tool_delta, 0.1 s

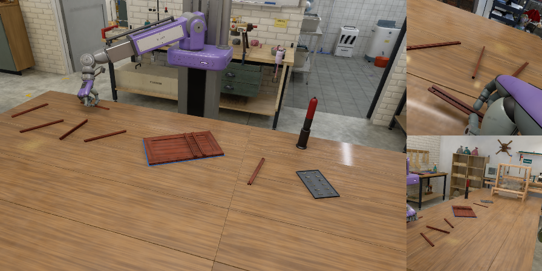R -520 633 1288, 36 93 0, -38 14 -91, 0, tips 18 37 104, 19 58 103, 7 33 75, -8 29 69, -17 30 61. Base. Camera 663, 3 52 86, 100 -5 0

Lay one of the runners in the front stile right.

R539535501498501506500t501503498i501498499m500500500r500500499l501500501 B500500500
